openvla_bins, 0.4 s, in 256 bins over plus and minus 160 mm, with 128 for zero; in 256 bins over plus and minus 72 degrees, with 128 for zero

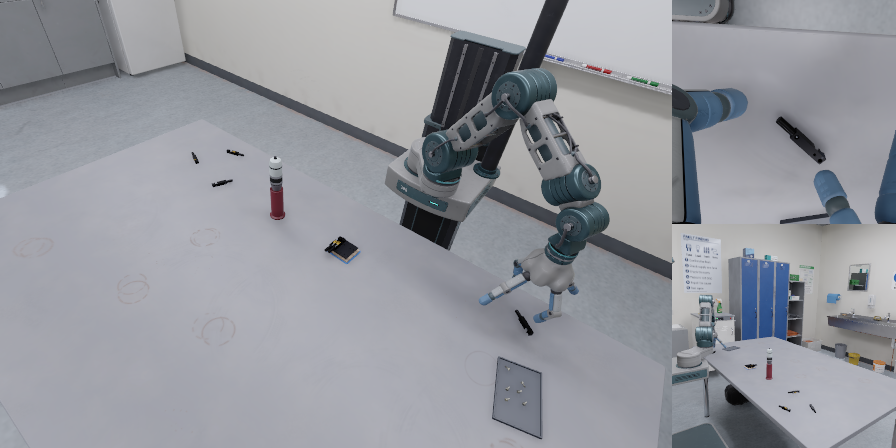R 473 185 925, -7 73 68, 18 68 -71, 83, tips 0 -51 157, 124 0 138, 0 51 157, -124 0 138. Base. Camera 785, 7 -74 -67

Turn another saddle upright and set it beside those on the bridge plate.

125 133 154 128 129 129 133 128 128 128 128 128 128 128 128 128 128 128 128 128 128 128
